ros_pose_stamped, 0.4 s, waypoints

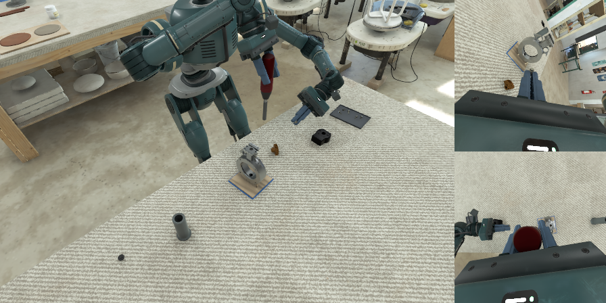R 500 -110 406, 48 8 -87, 16 -99 0, 35. L 504 36 163, 1 -92 -40, -70 -29 65, 3. Base. Camera 973 -618 836, -56 40 -73, 63 78 -5
right_pose: {position: {x: 0.5000, y: -0.1098, z: 0.4057}, orientation: {x: -0.964, y: -0.080, z: -0.253, w: 0.020}}
right_gripper: {position: 0.0349}
left_pose: {position: {x: 0.5040, y: 0.0357, z: 0.1628}, orientation: {x: 0.775, y: -0.315, z: 0.212, w: 0.505}}
left_gripper: {position: 0.0029}
base: {forward: 0.0000, left: 0.0000, turn_left: 0.000}

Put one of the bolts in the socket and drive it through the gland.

right_pose: {position: {x: 0.4995, y: -0.1097, z: 0.4068}, orientation: {x: -0.964, y: -0.080, z: -0.253, w: 0.020}}
right_gripper: {position: 0.0005}
left_pose: {position: {x: 0.4944, y: -0.0152, z: 0.1796}, orientation: {x: 0.640, y: -0.453, z: 0.368, w: 0.501}}
left_gripper: {position: 0.0033}
base: {forward: 0.0000, left: -0.0001, turn_left: 0.000}
